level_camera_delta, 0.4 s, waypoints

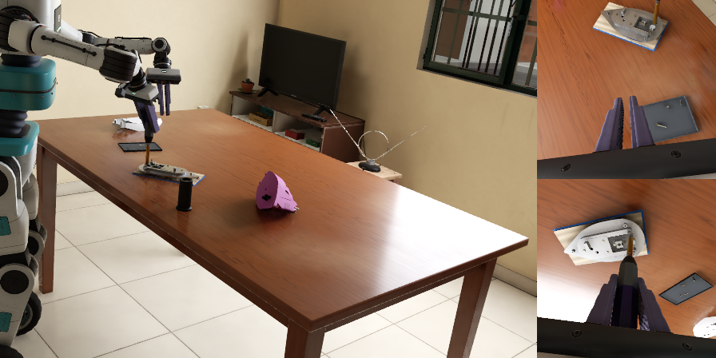R -329 567 2076, 25 89 38, -83 -1 56, 29. L -324 576 2345, 18 85 -49, -94 0 -35, 11. Base. Camera 726, 4 32 95, 99 -12 0

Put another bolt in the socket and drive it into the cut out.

R501501500500500500490 L500500500 B500500500
